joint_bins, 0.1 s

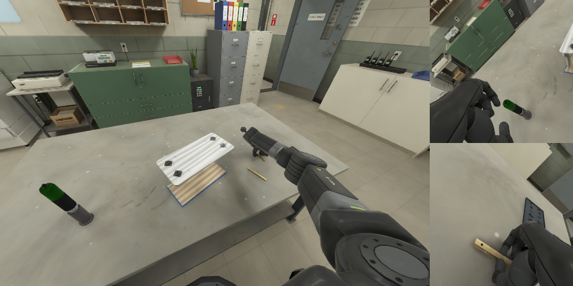R joints 62 41 -63 43 33 -78 96, 560 -558 757, 0 0 -100, 1 -100 0, 0, tips 18 34 106, 19 55 108, 6 44 68, -10 41 61, -22 39 56. L joints 130 73 -92 119 94 -83 36, 406 289 1152, 0 0 -100, -98 21 0, 17, tips 17 -25 107, 17 -69 108, 6 -43 74, -10 -41 66, -21 -39 59. Torso joints 275. Base. Head -24 36. Camera 99 -36 1376, 70 -33 -63, -41 -91 2

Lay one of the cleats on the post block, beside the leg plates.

128 129 128 130 128 127 128 0 128 128 128 128 128 128 128 128 128 128 128 128 128 128 128 128 128 128 128 128 128 128 44 128 128 128 128 128 128 128 128 128 128 128 128 128 128 128 128 128 128 128 128 128
